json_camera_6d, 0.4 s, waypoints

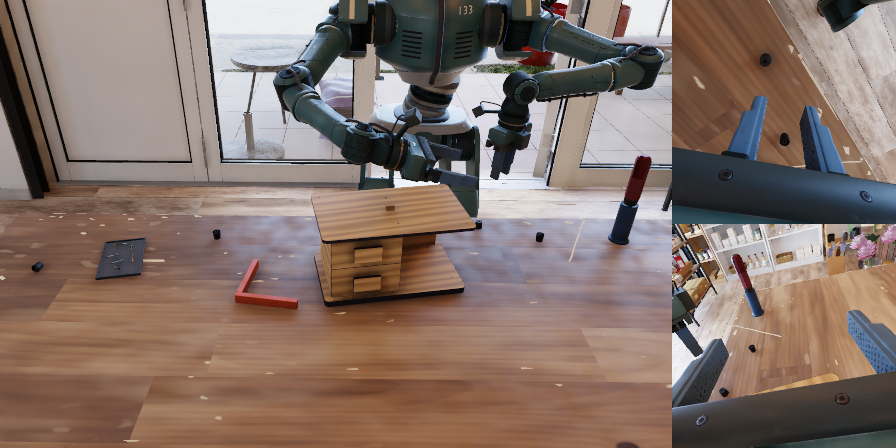R 245 -111 1087, 97 19 18, 5 52 -85, 110. L 395 -127 1344, -5 82 57, 75 -35 57, 32. Base. Camera 753, 0 -85 -53
{"right": {"position": [0.245, -0.111, 1.087], "rotation": [0.250, -0.831, -0.497, 0.054, 0.524, -0.850], "gripper": 0.110}, "left": {"position": [0.395, -0.127, 1.344], "rotation": [-0.663, -0.450, 0.598, 0.747, -0.346, 0.567], "gripper": 0.032}, "base": [0.000, 0.000, 0.000]}

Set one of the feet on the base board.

{"right": {"position": [0.245, -0.111, 1.087], "rotation": [0.249, -0.831, -0.497, 0.054, 0.525, -0.850], "gripper": 0.110}, "left": {"position": [0.362, -0.076, 1.365], "rotation": [-0.663, -0.420, 0.619, 0.748, -0.343, 0.568], "gripper": 0.032}, "base": [0.000, 0.000, 0.000]}
